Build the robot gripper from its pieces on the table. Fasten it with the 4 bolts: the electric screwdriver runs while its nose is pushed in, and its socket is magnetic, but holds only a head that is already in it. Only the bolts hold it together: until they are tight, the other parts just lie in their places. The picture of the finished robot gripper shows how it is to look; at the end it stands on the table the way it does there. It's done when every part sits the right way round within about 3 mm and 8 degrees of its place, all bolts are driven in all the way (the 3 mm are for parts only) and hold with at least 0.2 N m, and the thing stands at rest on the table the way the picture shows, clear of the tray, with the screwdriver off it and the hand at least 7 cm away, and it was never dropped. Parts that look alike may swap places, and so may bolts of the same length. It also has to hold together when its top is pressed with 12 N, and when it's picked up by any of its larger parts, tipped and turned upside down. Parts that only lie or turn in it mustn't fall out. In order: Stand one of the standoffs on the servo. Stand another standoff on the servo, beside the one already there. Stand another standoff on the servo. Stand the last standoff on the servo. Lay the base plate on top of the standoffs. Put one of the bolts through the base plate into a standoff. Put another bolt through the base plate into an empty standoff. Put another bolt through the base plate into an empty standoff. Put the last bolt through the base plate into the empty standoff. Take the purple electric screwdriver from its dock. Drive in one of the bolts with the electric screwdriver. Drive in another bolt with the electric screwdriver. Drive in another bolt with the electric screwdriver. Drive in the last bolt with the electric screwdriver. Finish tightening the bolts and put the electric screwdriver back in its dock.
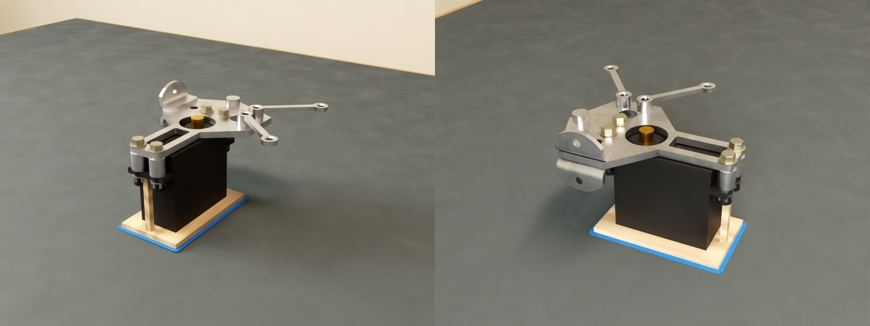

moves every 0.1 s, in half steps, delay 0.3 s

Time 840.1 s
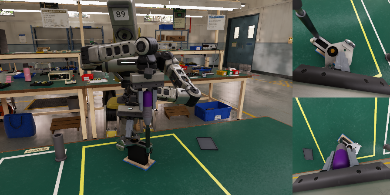C516 R500558411501600500404501472036e442513454 L480594426490580441401500517000e554564477

L504518500
R499508497
hold
R499508497
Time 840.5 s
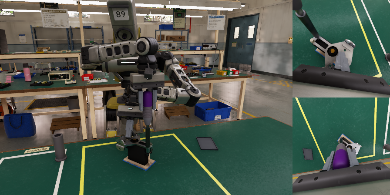C516 R500558411501600500404501472036e442513454 L480594426490580441401500517000e554564477

R499508497
hold
hold
hold
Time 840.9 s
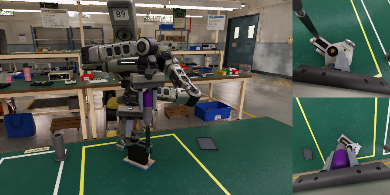C516 R500558412501600500404501470036e442513454 L480594426490580441401500517000e554564477

hold
hold
hold
hold
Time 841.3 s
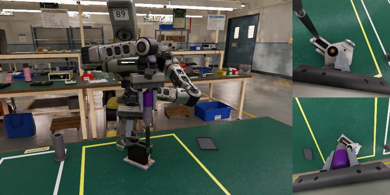C516 R500558411501600500404501472036e442513454 L480594426490580441401500517000e554564477

hold
hold
hold
hold
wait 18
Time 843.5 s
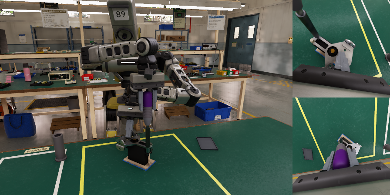C516 R500558411501600500404501472036e442513454 L480594426490580441401500517000e554564477

hold
R499506497
R499500497
R499492497
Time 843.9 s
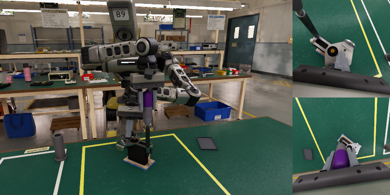C516 R500558411501600500404501472036e442513454 L480594426490580441401500517000e554564477

R499486497
R500482500 L504516500
R505484508
R511494516
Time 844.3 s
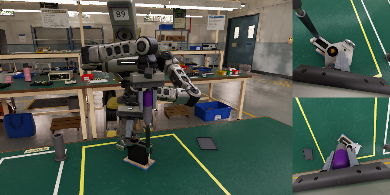C516 R500557411501600500404501472036e442513454 L480594426490580441401500517000e554564477

R514500520
R510502518
R507504509
R503504502
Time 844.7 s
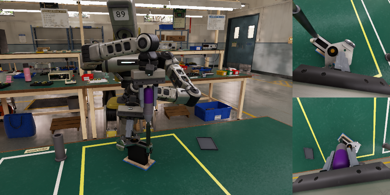C516 R501555413500600500404500472036e442512454 L480594426490580442401500517000e554564477

hold
hold
R500500500
hold
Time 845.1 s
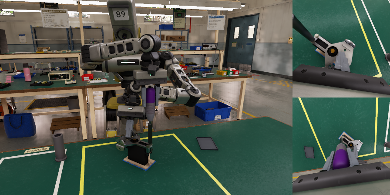C516 R502556415500600500404500472036e442512454 L480594426490580442401500517000e554564477

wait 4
R501500498
R501504498
R501510498
R500512500
hold
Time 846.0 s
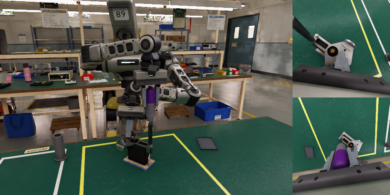C516 R502556416500600500404500472036e442512454 L480594426490580442401500517000e554564477

hold
R499502497 L504518500
R499506497
R499508497 L504516500
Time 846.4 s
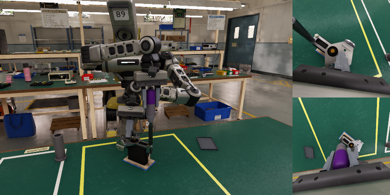C516 R503558416501600499404501472036e442513454 L480594426490580442401500517000e554564477

hold
hold
R498508499
hold
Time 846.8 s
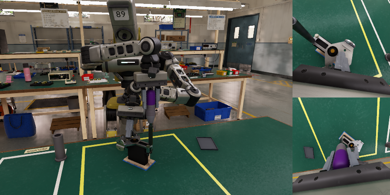C516 R503558416501600500404501472036e442513454 L480594426490580441401500517000e554564477

R499508497
R499508497 L504518500
hold
hold
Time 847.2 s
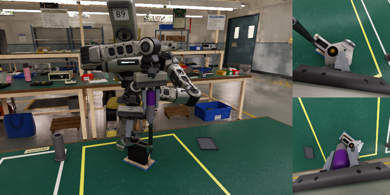C516 R502558416501600499404501471036e441513454 L480594426490580441401500517000e554564477

hold
hold
hold
hold
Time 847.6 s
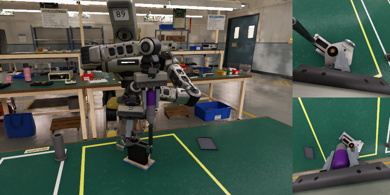C516 R503558416501600500404501472036e442513454 L480594426490580441401500517000e554564477

hold
hold
hold
hold
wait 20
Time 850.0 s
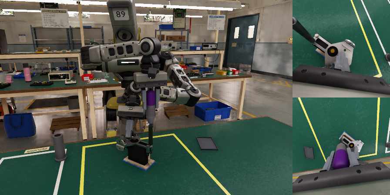C516 R503558416501600500404501472036e442513454 L480594426490580441401500517000e554564477

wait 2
R499504497
R501496498
R500490500
R500486500
R499480495
R494484487 L504516500
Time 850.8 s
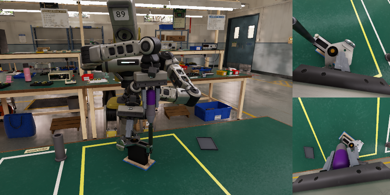C516 R503557416501600500404501472036e442513454 L480594426490580441401500517000e554564477

R491494481
R487500479
R490502482
R495504488
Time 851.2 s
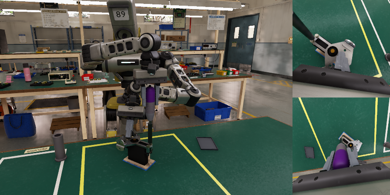C516 R502555414500600500404500472036e443511454 L480594426490580442401500517000e554564477

hold
R501502498
hold
hold
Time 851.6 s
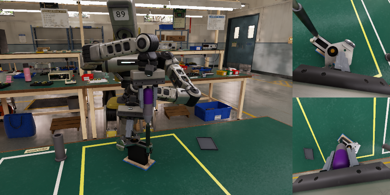C516 R500555411501600500404500472036e443512455 L480594426490580442401500517000e554564477

hold
hold
hold
hold
hold
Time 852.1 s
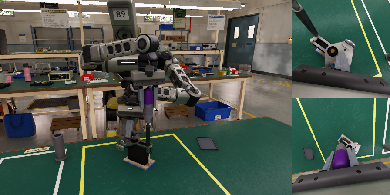C516 R500556411500600500404500472036e443512455 L480594426490580442401500517000e554564477

R500504500
R500508500
R499510497
R499512497
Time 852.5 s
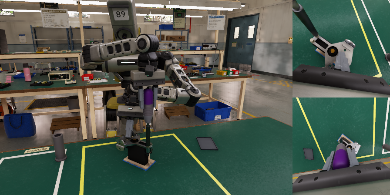C516 R500556411500600500404500472036e443512455 L480594426490580442401500517000e554564477

hold
hold
L504518500
hold
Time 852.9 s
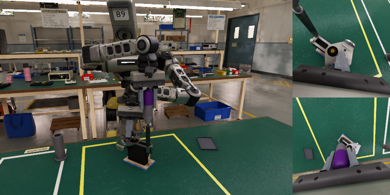C516 R500557411501600500404501472036e443512454 L480594426490580441401500517000e554564477

R502508497
hold
R501506498
R501508498
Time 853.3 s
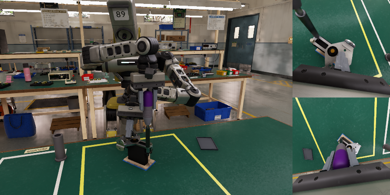C516 R500558411500600500404500472036e443513454 L480594426490580441401500517000e554564477

hold
hold
R500508496
hold
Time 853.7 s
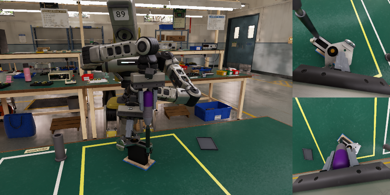C516 R500558411500600500404500472036e443513454 L480594426490580441401500517000e554564477

hold
hold
L504516500
hold
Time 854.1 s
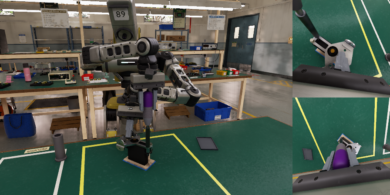C516 R500558411500600500404500471036e443513454 L480594426490580441401500517000e554564477

hold
hold
hold
hold
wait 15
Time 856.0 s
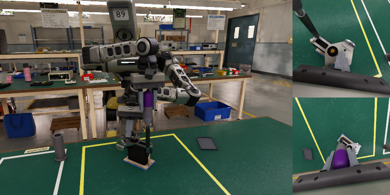C516 R500558411500600500404500472036e443513454 L480594426490580441401500517000e554564477

hold
hold
hold
hold
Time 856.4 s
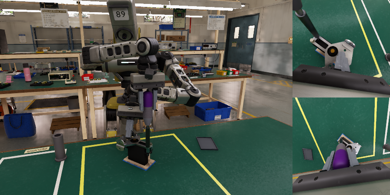C516 R500558411500600500404500472036e443513454 L480594426490580441401500517000e554564477

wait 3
R502500497
R501494498
R501488498
R502482501
R507482509
R510490518
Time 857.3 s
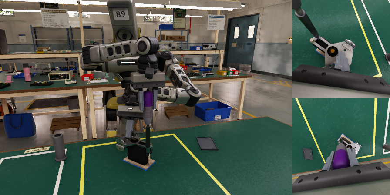C516 R500557411500600500404500472036e443513454 L480594426490580442401500517000e554564477

R512498519
R513502517
R510504511501500498500
R504504505
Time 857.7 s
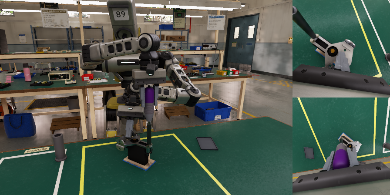C516 R501555414500600499404500472036e443511454 L480594426490580442401500517000e554564477

hold
R500502500
hold
hold
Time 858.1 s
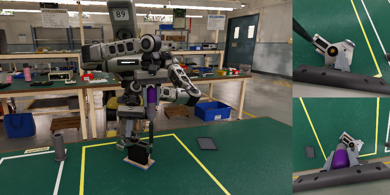C516 R503556416501600500404501472036e442512454 L480594426490580442401500517000e554564477

hold
hold
hold
hold
R498502499
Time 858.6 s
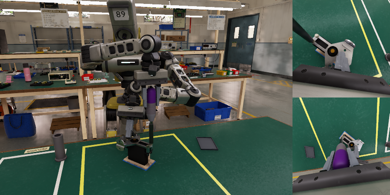C516 R503556416501600500404501472036e442512454 L480594426490580442401500517000e554564477

R498508499
R501510498
R501512498
hold
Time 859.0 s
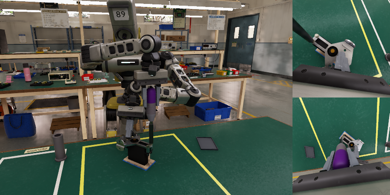C516 R503556416501600500404501472036e442512454 L480594426490580442401500517000e554564477

hold
L504518500
R503510502
hold
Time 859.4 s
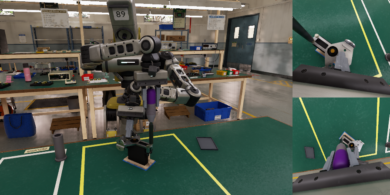C516 R503557416501600499404501472036e442512454 L480594426490580442401500517000e554564477

L504516500
hold
hold
hold
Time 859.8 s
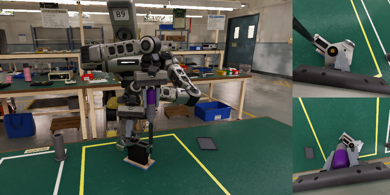C516 R502557416501600499404500472036e442512454 L480594426490580441401500517000e554564477

R503504499
R503508499
hold
hold
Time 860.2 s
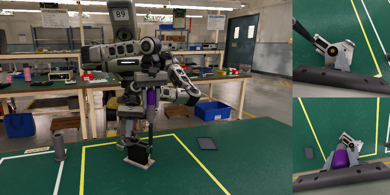C516 R503557416501600499404500472036e442513454 L480594426490580441401500517000e554564477

hold
hold
hold
Re497496498
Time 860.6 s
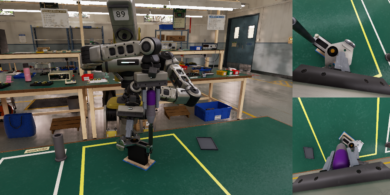C516 R503558416500600499404500472036e442513454 L480594426490580441401500517000e554564477

hold
hold
L504518500
R503508499
R503510499
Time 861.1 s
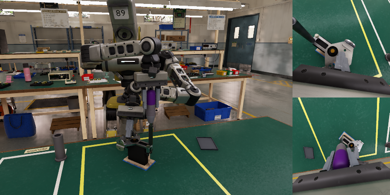C516 R503558416500600499404500472036e442512454 L480594426490580441401500517000e554563477

hold
hold
R501510498
hold
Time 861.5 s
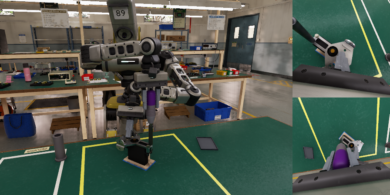C516 R503558416500600499404500471036e442512454 L480594426490580441401500517000e554564477

hold
R503510499
hold
hold
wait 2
